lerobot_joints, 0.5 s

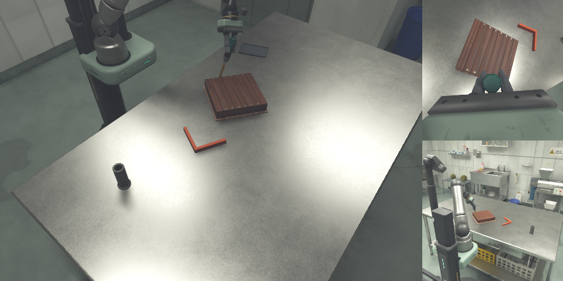R joints -50 32 -15 92 -32 58 64, 556 259 183, 40 -42 -82, -23 -91 35, 28. Torso joints 429. Base. Camera 1251 -703 933, -42 51 -75, 76 64 0
{"j1.pos": -50.4, "j2.pos": 31.6, "j3.pos": -15.2, "j4.pos": 91.5, "j5.pos": -32.3, "j6.pos": 57.9, "j7.pos": 64.4, "grip.pos": 25, "t1.pos": 429.5, "forward.pos": 0.0, "left.pos": 0.0, "turn_left.pos": 0.0}

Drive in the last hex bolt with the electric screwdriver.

{"j1.pos": -48.3, "j2.pos": 22.7, "j3.pos": -15.5, "j4.pos": 100.9, "j5.pos": -31.4, "j6.pos": 49.1, "j7.pos": 65.1, "grip.pos": 0, "t1.pos": 429.6, "forward.pos": 0.0, "left.pos": -0.1, "turn_left.pos": 0.0}
